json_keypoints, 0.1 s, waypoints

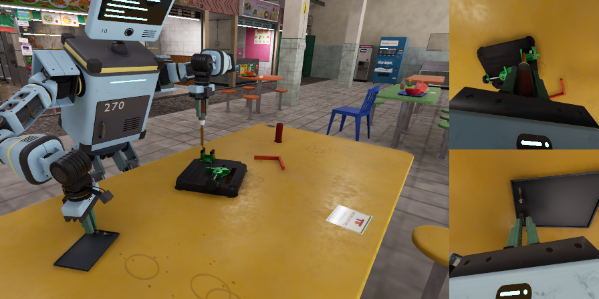R 519 -399 32, -10 15 -98, 58 -79 -18, 10. L 427 168 259, 0 0 -100, -1 100 0, 30. Base. Camera 1229 -688 529, -58 74 -35, 78 63 3
{"right": {"points": [531.7, -416.5, 149.8, 510.3, -386.5, 34.6, 528.1, -410.6, 29.1]}, "left": {"points": [426.8, 167.6, 378.6, 426.3, 192.4, 258.6, 426.8, 142.8, 258.6]}, "base": [0.0, 0.0, 0.000]}

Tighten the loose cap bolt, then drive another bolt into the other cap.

{"right": {"points": [529.5, -416.8, 144.7, 509.4, -385.5, 29.6, 526.9, -409.8, 24.0]}, "left": {"points": [428.1, 167.8, 378.1, 427.2, 177.7, 258.0, 427.4, 156.9, 258.1]}, "base": [0.0, 0.4, 0.000]}
